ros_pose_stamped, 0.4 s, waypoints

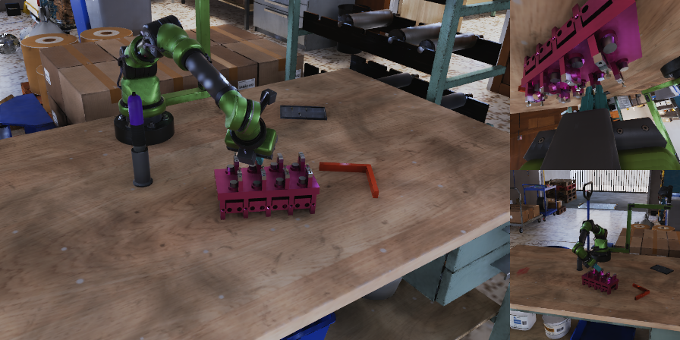R 476 76 121, -48 48 -73, -76 -65 7, 6. Camera 1270 -463 631, -72 49 -49, 55 84 2
pose: {position: {x: 0.4757, y: 0.0757, z: 0.1206}, orientation: {x: -0.839, y: 0.401, z: 0.346, w: 0.122}}
gripper: {position: 0.0059}

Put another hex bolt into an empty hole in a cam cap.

pose: {position: {x: 0.4758, y: 0.0757, z: 0.1188}, orientation: {x: -0.839, y: 0.401, z: 0.346, w: 0.122}}
gripper: {position: 0.0001}
